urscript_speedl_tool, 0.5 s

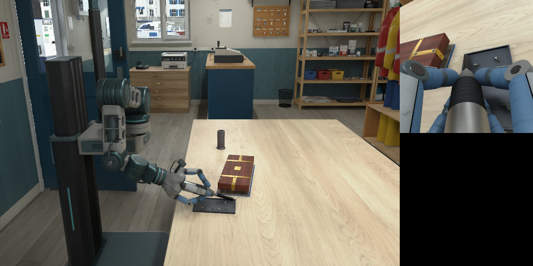R 9 567 1110, 88 44 18, -34 84 -41, 25, tips 0 -27 155, 28 0 156, 0 17 156, -15 0 156. Base. Camera 1374, 0 30 95, 100 1 0

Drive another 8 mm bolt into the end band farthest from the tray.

speedl(in_tool([0.004, 0.000, -0.001, -0.03, 0.03, -0.60]), a=5)
rq_move(240)
set_thumb([0.000, 0.000, 0.000])
set_index([0.000, 0.000, 0.000])
set_middle([0.000, 0.000, 0.000])
set_ring([0.002, 0.000, 0.000])
set_base([0.000, 0.000, 0.000])
